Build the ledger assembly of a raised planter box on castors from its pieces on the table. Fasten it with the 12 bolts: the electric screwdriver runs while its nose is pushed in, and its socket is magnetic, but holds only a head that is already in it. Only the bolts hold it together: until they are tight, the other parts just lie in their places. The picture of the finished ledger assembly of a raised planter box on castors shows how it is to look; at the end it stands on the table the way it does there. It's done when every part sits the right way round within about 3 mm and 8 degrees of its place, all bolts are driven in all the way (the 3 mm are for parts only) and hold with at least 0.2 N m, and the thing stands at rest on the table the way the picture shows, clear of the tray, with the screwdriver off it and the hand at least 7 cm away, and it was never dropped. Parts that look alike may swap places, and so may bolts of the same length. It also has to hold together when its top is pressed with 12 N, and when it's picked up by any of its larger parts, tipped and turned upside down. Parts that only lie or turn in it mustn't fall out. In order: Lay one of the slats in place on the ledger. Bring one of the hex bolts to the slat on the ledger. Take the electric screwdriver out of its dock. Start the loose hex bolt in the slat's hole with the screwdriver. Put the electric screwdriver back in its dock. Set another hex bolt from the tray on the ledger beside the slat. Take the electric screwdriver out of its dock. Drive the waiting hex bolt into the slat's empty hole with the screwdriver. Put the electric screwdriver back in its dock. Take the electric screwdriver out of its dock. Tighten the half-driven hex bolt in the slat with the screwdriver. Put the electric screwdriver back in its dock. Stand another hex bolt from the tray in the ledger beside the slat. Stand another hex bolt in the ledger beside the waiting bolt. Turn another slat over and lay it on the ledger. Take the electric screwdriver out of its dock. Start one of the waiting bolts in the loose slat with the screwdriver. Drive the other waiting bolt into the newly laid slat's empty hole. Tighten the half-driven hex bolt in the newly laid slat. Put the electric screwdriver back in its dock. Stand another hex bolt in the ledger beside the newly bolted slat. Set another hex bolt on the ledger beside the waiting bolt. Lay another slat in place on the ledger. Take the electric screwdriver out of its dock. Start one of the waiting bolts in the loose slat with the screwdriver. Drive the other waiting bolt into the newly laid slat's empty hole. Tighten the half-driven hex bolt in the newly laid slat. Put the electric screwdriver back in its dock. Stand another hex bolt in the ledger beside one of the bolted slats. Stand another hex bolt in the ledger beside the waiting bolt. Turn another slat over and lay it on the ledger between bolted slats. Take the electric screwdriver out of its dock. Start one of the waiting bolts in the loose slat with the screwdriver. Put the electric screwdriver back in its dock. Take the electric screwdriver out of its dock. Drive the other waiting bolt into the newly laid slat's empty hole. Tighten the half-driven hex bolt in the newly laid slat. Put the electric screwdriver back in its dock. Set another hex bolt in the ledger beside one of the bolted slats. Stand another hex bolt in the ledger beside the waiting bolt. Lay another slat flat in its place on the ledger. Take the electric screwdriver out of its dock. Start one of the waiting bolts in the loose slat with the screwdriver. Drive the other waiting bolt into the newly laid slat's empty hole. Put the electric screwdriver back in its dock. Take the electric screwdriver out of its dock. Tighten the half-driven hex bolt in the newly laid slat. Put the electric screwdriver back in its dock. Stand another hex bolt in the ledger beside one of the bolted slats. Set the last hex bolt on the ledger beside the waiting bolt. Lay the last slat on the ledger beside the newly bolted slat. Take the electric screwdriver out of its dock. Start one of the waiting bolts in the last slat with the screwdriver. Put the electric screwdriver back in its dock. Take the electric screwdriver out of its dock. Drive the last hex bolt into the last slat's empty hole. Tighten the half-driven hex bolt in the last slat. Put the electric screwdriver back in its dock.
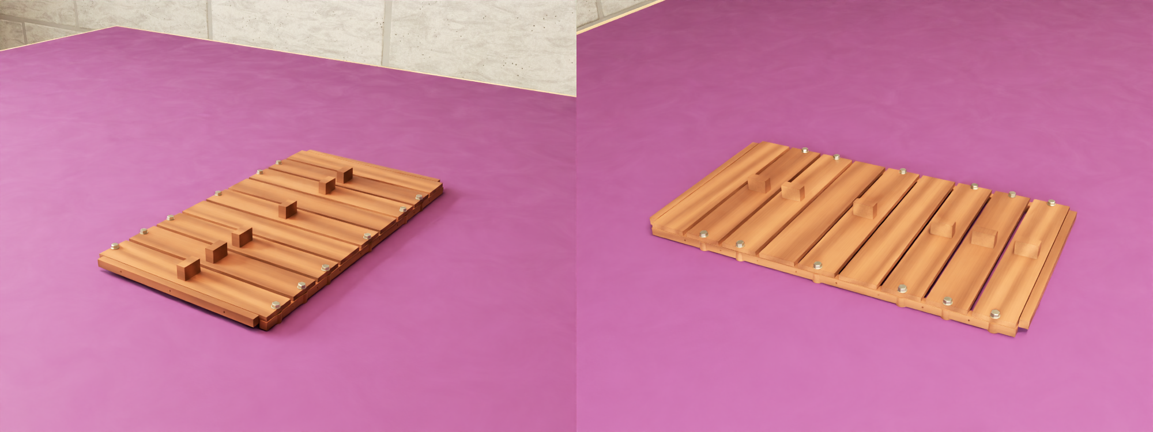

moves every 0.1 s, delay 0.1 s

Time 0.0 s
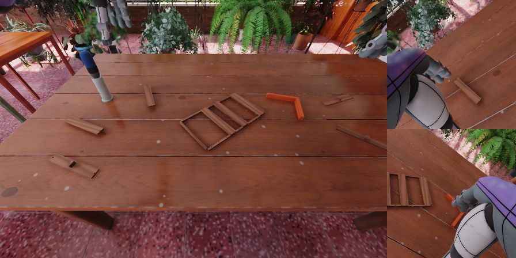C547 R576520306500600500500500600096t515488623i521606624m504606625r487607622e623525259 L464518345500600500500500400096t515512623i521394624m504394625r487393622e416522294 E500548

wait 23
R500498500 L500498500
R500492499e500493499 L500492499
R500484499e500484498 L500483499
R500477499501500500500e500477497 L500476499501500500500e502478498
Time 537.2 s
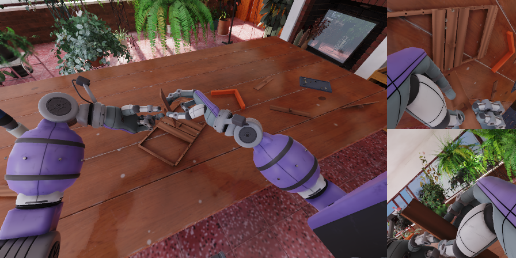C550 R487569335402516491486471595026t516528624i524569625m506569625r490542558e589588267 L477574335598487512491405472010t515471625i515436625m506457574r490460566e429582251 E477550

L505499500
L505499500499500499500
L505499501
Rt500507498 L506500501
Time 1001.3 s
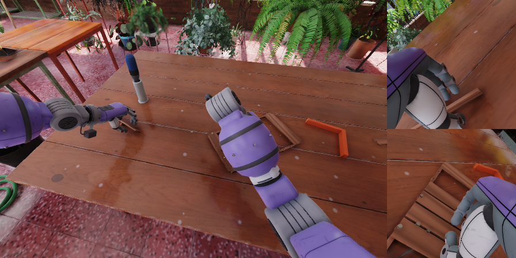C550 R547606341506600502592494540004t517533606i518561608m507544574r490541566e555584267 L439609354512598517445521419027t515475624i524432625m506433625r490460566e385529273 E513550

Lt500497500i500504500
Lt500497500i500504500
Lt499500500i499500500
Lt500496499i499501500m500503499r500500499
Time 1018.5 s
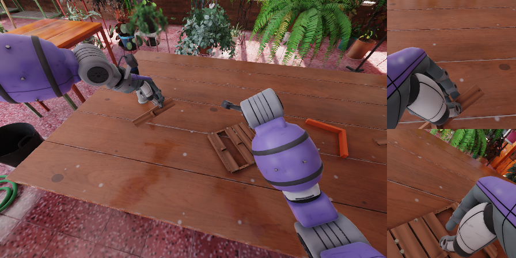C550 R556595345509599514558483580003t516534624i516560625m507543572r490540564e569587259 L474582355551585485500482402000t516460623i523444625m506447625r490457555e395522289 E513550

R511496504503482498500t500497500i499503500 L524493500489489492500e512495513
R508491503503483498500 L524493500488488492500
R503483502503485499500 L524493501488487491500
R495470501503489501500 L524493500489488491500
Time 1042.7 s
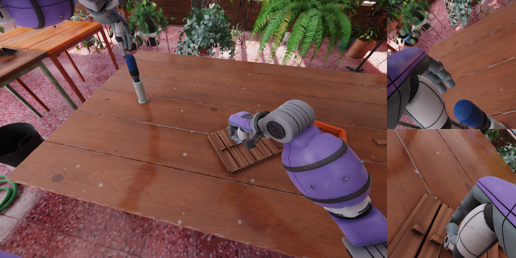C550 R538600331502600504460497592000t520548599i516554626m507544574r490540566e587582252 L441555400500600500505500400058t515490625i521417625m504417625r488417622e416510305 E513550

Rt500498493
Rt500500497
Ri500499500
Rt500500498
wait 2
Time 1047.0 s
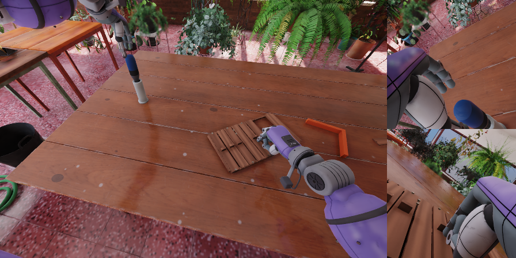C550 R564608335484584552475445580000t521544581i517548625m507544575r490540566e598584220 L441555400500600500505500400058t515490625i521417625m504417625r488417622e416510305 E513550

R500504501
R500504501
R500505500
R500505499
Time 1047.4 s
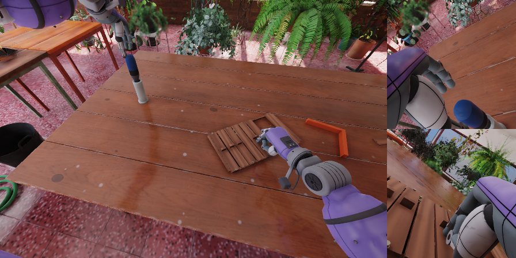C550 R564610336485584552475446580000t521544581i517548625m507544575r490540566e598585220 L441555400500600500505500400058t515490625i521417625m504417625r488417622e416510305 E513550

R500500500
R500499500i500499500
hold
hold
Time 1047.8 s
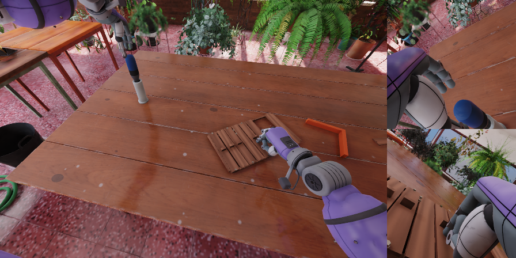C550 R564610335484584552475446580000t521544581i517548625m507544575r490540566e598584220 L441556400500600500505500400058t515490625i521417625m504417625r488417622e416510305 E513550

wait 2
R500500500
R500497500
R500496500
R500497500
hold
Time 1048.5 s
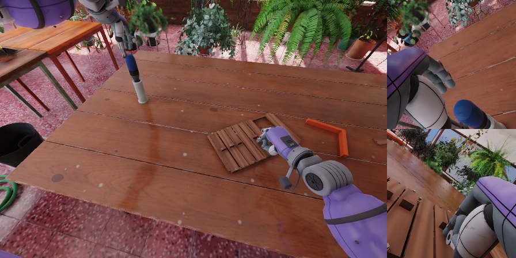C550 R564609335484584552475446580000t521544581i517547624m507544575r490540566e598584220 L441555400500600500505500400058t515490625i521417625m504417625r488417622e416510305 E513550

hold
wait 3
L500503500t500499500i500501500
L500512499501500501500
L500522498t500498500r500501500
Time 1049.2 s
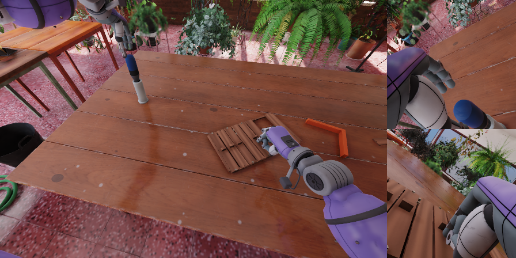C550 R564609335485584552475446580000t521544581i517547624m507544575r490540566e598584220 L441556400500600500505500400058t515490625i521417625m504417625r488417622e416510305 E513550

L500528498501500501500t500494499i500503500m500501500
L500530500501500501500t500489499i500505500m500503500r500502500
L500529501t501484498i500509499m500505500
L500528501t500503500i500499500m500502500
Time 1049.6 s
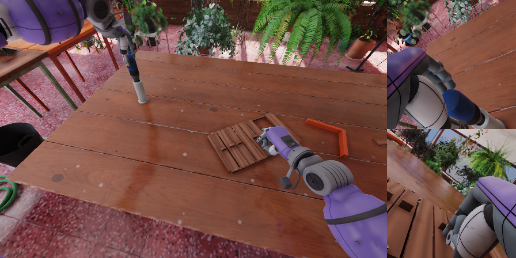C550 R564609335485584552475446580000t521544581i517547624m507544575r490540566e598584220 L441566399498600502505502400050t515484624i521420625m504418625r488418622e414515305 E513550

L500525501i500497500
L500519501t499510501e501505501
Re501499500 L500510500
Le500500500
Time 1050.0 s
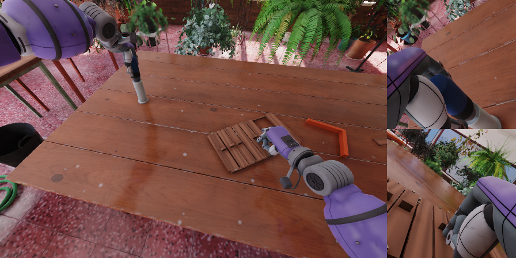C550 R564609335485584552475446580000t521544581i517547624m507544575r490540566e598585220 L441576399498600502505502400049t515485624i521420625m504420625r488419622e414518306 E513550

hold
hold
hold
L500502500
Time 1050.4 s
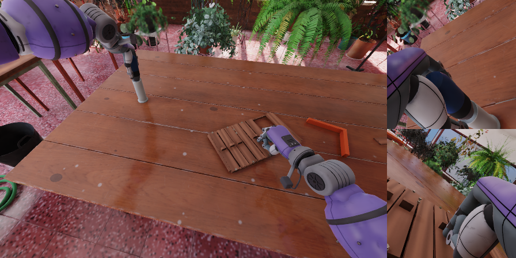C550 R564608335485584552475446580000t521544581i517547624m507544575r490540566e598584220 L441576399498600502505502400052t515487624i521420625m504420625r488419622e414517305 E513550

L499504500
L499505500
L499506500
L500506501
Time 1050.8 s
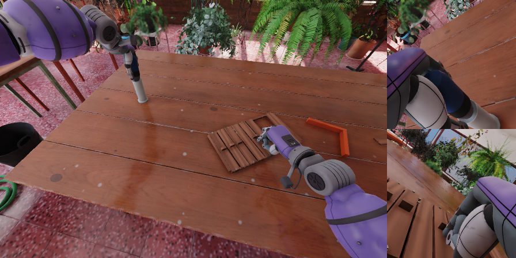C550 R564608335485584552475446580000t521544581i517547624m507544574r490540566e598584220 L441578399498600502505502400052t515487624i521420625m504420625r488419622e414518306 E513550

L500505501
L500505500
L500505500
L500505500
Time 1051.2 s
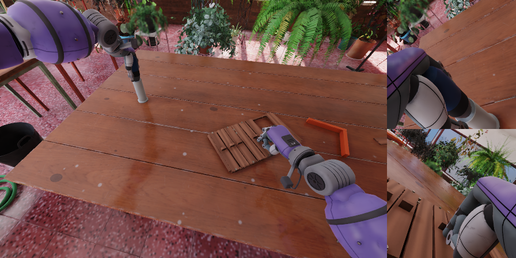C550 R564608335485584552475446580000t521544581i517547624m507544575r490540566e598584220 L441580400498600502505502400052t515487624i521420625m504420625r488419622e415519306 E513550

L500506500
L500500500
hold
hold
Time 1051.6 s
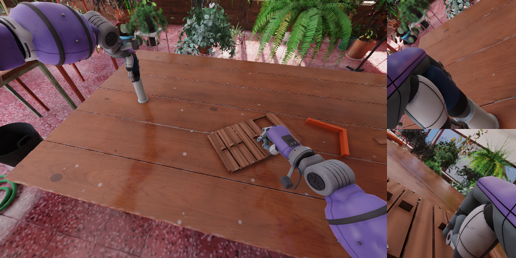C550 R563608335485584552475446580000t521544581i517547624m507544575r490540566e598584220 L441580400498600502505502400052t515487624i521420625m504420625r488419622e415520306 E513550

hold
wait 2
Lt500497500i500502500m500502500r500502500
L499500499t500495500i500505500m500505500r500505500
L499500499501500500500t500494500
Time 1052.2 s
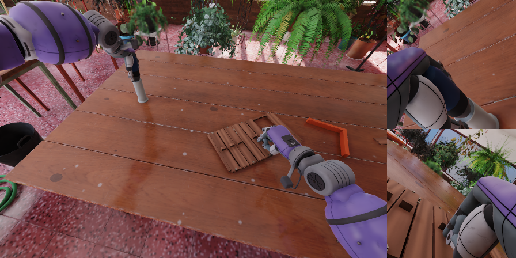C550 R564608335485584552475446580000t521544581i517547624m507544575r490540566e598584220 L441580400498600502505502400050t515486624i521421625m504421625r488420622e415519306 E513550

Lt500495500i500505500m500504500r500505500
Lt500496500i500505500m500504500r500505500
Lt500499500i500501500m500501500
Lt500493499i500503500m500502500
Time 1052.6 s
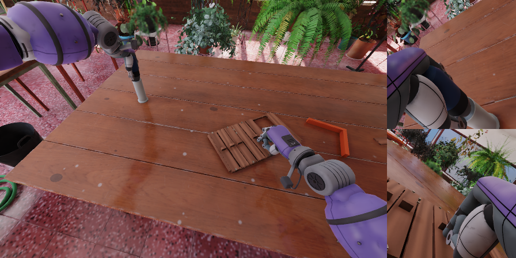C550 R564608335485584552475446580000t521544581i517547624m507544575r490540566e598584220 L441580399498600502505503400038t515480624i521427625m504427625r488426622e414519306 E513550

Lt501483496i500509498m500504499
Lt502475493i500514497m500507498r500504500
Lt502480495i500509498m500505499r500505500
Lt500503501i500497501m500499502r500502500
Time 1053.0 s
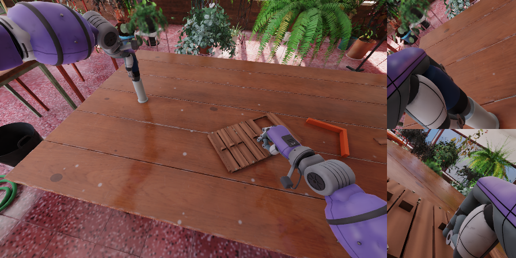C550 R564608335485584552475446580000t521544581i517547624m507544575r490540566e598584220 L441580399498600502505502400029t515475624i521431625m504432623r488429622e414519306 E513550

Lt500498500i500501500m500497501r500504500
Lt501486497i499508499m500501500
Lt502474492i499514496m500506498
Lt503472491i499514496
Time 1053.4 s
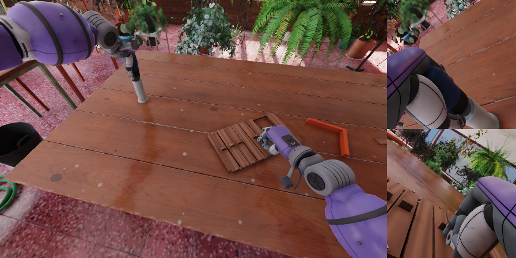C550 R564608335485584552475446580000t521544581i517547624m507544575r490540566e598584220 L441580399498600502505502400030t515476624i521432625m504431624r488434622e414519306 E513550

Lt504470489i500516495m500505498
Lt504468489i500518495m500505499r500501500
Lr500502500
hold
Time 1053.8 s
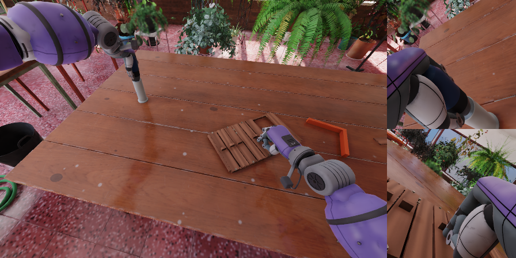C550 R564608335485584552475446580000t521544581i517547624m507544575r490540566e598584220 L441580399498600502505502400026t514475624i522432625m504436623r488435622e414519306 E513550

Lt504468488
hold
Li498519494
hold
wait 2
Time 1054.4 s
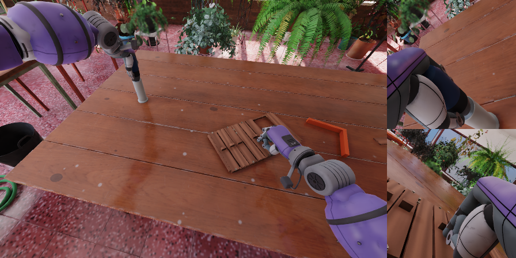C550 R564608335485584552475445580000t521544581i517547624m507544575r490540566e598584220 L441580399498600502505502400026t514474624i521432625m504436624r488436622e414519306 E513550

hold
L500497502
L500492502
L501487502
L501483502
L501486501500501500500
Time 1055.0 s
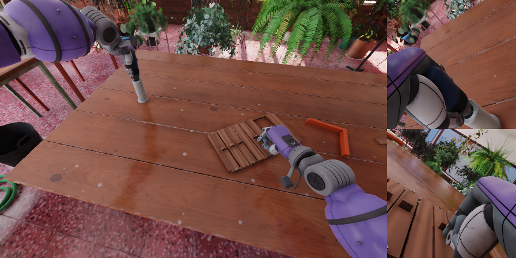C550 R564608335485584552475446580000t521544581i517547624m507544575r490540566e598584220 L441578399498600502505502400026t514474624i521431625m504436624r488436622e414519305 E513550

hold
L500497500t505469489
hold
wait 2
L500493499
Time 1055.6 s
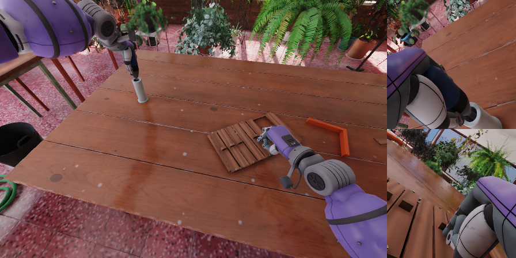C550 R564608335485584552475446580000t521544581i517547624m507544575r490540566e598584220 L441575400498600502504502400026t514474624i521431625m504436624r488436622e414517305 E513550

L501483499
L501473499
L500467498
L500464498e500484497
